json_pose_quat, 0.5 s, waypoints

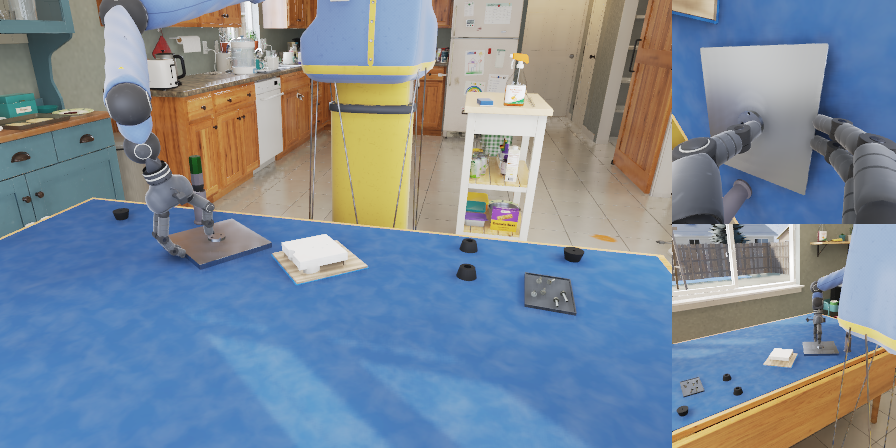R 744 -281 37, -28 20 -94, 77 -54 -35, 66, tips 0 -42 176, 15 47 178, -15 47 178. Base. Camera 1707 361 522, -89 -25 -38, -27 96 0
{"arm": {"position": [0.744, -0.281, 0.037], "rotation": [0.157, -0.873, -0.456, 0.079], "gripper": 0.066, "thumb": [0.000, -0.042, 0.176], "index": [0.015, 0.047, 0.178], "middle": [-0.015, 0.047, 0.178]}, "base": [0.000, 0.000, 0.000]}

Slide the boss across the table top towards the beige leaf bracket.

{"arm": {"rotation": [0.155, -0.873, -0.456, 0.078], "gripper": 0.051, "thumb": [0.000, -0.045, 0.176], "index": [0.015, 0.039, 0.178], "middle": [-0.015, 0.038, 0.178]}}
